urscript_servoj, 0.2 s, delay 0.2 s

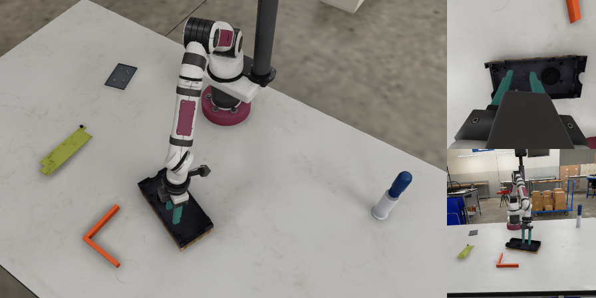R joints -19 42 97 -23 40 48, 443 120 62, 15 -8 -99, -49 -87 -1, 37. Camera 766 509 1086, -47 -32 -83, -56 83 0
servoj([-0.3320, 0.7302, 1.6969, -0.4056, 0.7004, 0.8433])
rq_move(138)

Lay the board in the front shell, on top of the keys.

servoj([-0.1308, 0.6646, 1.7913, -0.3340, 0.6526, 0.5444])
rq_move(0)
